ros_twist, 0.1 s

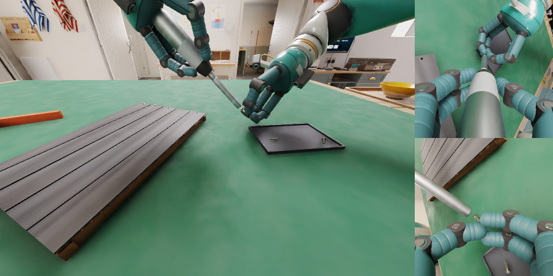R 445 -82 41, -35 67 -66, 57 -40 -71, 0, tips 0 -6 128, 12 4 129, -12 4 130. L 456 13 140, -5 -69 -72, -54 -59 61, 19, tips 0 20 145, 12 -16 147, -12 -15 146. Base. Camera 183 -1 156, 84 -1 -54, -1 -100 0

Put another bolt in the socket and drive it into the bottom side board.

right_twist: {linear: {x: 0.000, y: 0.000, z: 0.000}, angular: {x: 0.00, y: 0.00, z: 0.00}}
right_gripper: {position: 0.000}
right_thumb: {thumb_x: 0.000, thumb_y: 0.000, thumb_z: 0.000}
right_index: {index_x: 0.000, index_y: 0.000, index_z: 0.000}
right_middle: {middle_x: 0.000, middle_y: 0.000, middle_z: 0.000}
left_twist: {linear: {x: 0.001, y: -0.010, z: 0.001}, angular: {x: -0.02, y: 0.04, z: -0.05}}
left_gripper: {position: 0.004}
left_thumb: {thumb_x: 0.000, thumb_y: 0.000, thumb_z: 0.000}
left_index: {index_x: 0.000, index_y: 0.000, index_z: 0.000}
left_middle: {middle_x: 0.000, middle_y: 0.000, middle_z: 0.000}
cmd_vel: {linear: {x: 0.000, y: 0.000}, angular: {z: 0.00}}
